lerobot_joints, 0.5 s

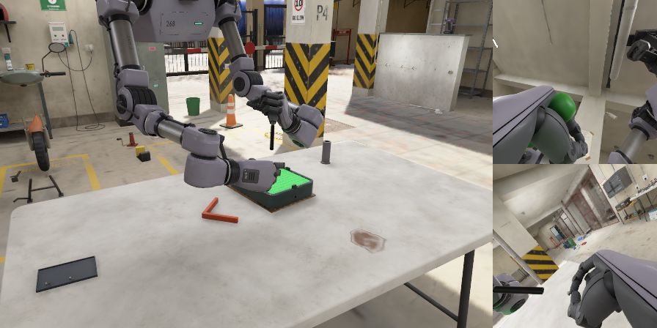R joints 22 12 65 88 -72 -10, 545 -132 282, -25 92 -30, 96 26 1, 0, tips 15 40 108, 21 50 109, 5 44 65, -12 42 58, -27 39 53. L joints 23 -7 57 123 -108 -39, 400 -36 436, -71 -66 22, -53 31 -79, 0, tips 15 -21 123, 19 -28 114, 5 -43 76, -11 -39 74, -26 -36 72. Torso joints 671. Base. Camera 1066 -863 641, -60 71 -37, 77 64 -1
{"right_j1.pos": 21.9, "right_j2.pos": 12.1, "right_j3.pos": 64.6, "right_j4.pos": 87.7, "right_j5.pos": -71.8, "right_j6.pos": -10.1, "right_grip.pos": 0, "right_thumb_x.pos": 15.2, "right_thumb_y.pos": 40.3, "right_thumb_z.pos": 108.0, "right_index_x.pos": 21.1, "right_index_y.pos": 50.4, "right_index_z.pos": 109.4, "right_middle_x.pos": 5.0, "right_middle_y.pos": 43.8, "right_middle_z.pos": 65.3, "right_ring_x.pos": -11.6, "right_ring_y.pos": 42.0, "right_ring_z.pos": 58.2, "right_little_x.pos": -27.5, "right_little_y.pos": 39.1, "right_little_z.pos": 53.3, "left_j1.pos": 23.4, "left_j2.pos": -7.3, "left_j3.pos": 56.6, "left_j4.pos": 123.2, "left_j5.pos": -107.8, "left_j6.pos": -38.5, "left_grip.pos": 0, "left_thumb_x.pos": 14.8, "left_thumb_y.pos": -21.5, "left_thumb_z.pos": 123.4, "left_index_x.pos": 18.9, "left_index_y.pos": -27.6, "left_index_z.pos": 114.1, "left_middle_x.pos": 5.0, "left_middle_y.pos": -42.8, "left_middle_z.pos": 75.9, "left_ring_x.pos": -11.0, "left_ring_y.pos": -39.1, "left_ring_z.pos": 74.2, "left_little_x.pos": -26.5, "left_little_y.pos": -36.1, "left_little_z.pos": 72.0, "t1.pos": 670.6, "forward.pos": 0.0, "left.pos": 0.0, "turn_left.pos": 0.0}

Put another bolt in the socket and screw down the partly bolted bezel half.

{"right_j1.pos": 24.8, "right_j2.pos": 10.0, "right_j3.pos": 66.2, "right_j4.pos": 78.5, "right_j5.pos": -81.2, "right_j6.pos": 2.7, "right_grip.pos": 0, "right_thumb_x.pos": 17.0, "right_thumb_y.pos": 43.2, "right_thumb_z.pos": 106.7, "right_index_x.pos": 21.3, "right_index_y.pos": 46.9, "right_index_z.pos": 106.4, "right_middle_x.pos": 5.0, "right_middle_y.pos": 43.9, "right_middle_z.pos": 66.1, "right_ring_x.pos": -11.5, "right_ring_y.pos": 42.0, "right_ring_z.pos": 58.1, "right_little_x.pos": -27.2, "right_little_y.pos": 38.9, "right_little_z.pos": 53.5, "left_j1.pos": 23.5, "left_j2.pos": -7.3, "left_j3.pos": 56.7, "left_j4.pos": 123.0, "left_j5.pos": -107.9, "left_j6.pos": -38.6, "left_grip.pos": 0, "left_thumb_x.pos": 19.6, "left_thumb_y.pos": -40.0, "left_thumb_z.pos": 120.2, "left_index_x.pos": 17.9, "left_index_y.pos": -13.0, "left_index_z.pos": 100.8, "left_middle_x.pos": 5.0, "left_middle_y.pos": -42.4, "left_middle_z.pos": 72.5, "left_ring_x.pos": -11.0, "left_ring_y.pos": -40.6, "left_ring_z.pos": 65.8, "left_little_x.pos": -26.7, "left_little_y.pos": -37.3, "left_little_z.pos": 58.9, "t1.pos": 670.7, "forward.pos": 0.0, "left.pos": 0.0, "turn_left.pos": 0.0}
